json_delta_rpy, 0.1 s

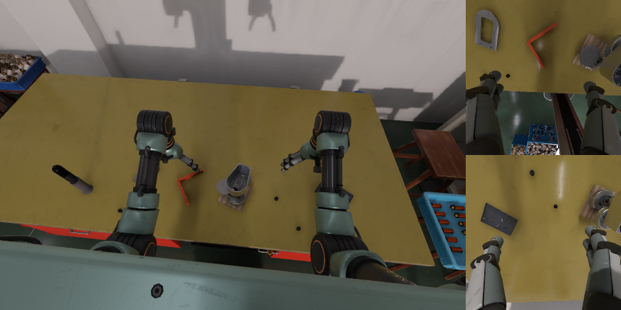R 503 -213 258, 0 0 -100, 0 100 0, 126, tips 0 -75 146, 12 74 147, -12 74 147. L 461 241 259, 0 0 -100, 0 -100 0, 126, tips 0 75 145, 12 -74 147, -12 -74 147. Base. Camera 123 7 903, 54 5 -84, 10 -100 0

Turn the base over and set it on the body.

{"right": {"position": {"x": -2.4, "y": -0.2, "z": -0.5}}}
